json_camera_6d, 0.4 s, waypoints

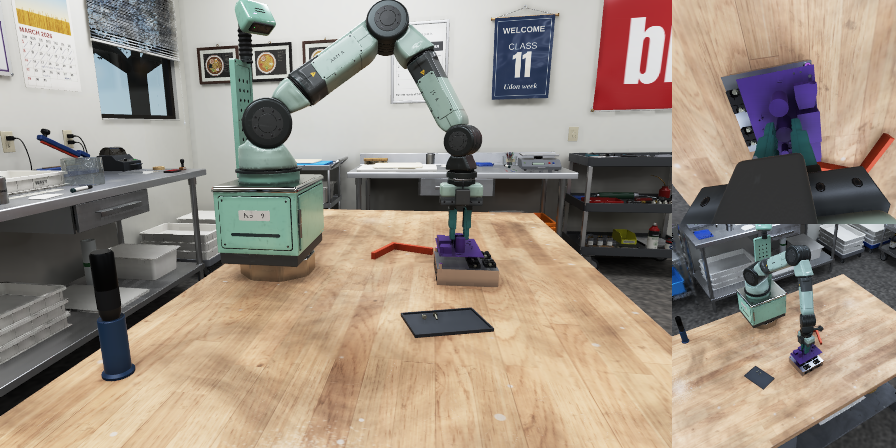R 300 24 1080, 2 98 22, -99 -2 15, 21. Camera 372, -2 -98 -22
{"arm": {"position": [0.300, 0.024, 1.080], "rotation": [-0.155, 0.217, -0.964, -0.988, -0.017, 0.155], "gripper": 0.021}}

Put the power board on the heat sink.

{"arm": {"position": [0.299, 0.026, 1.081], "rotation": [-0.155, 0.217, -0.964, -0.988, -0.017, 0.155], "gripper": 0.000}}
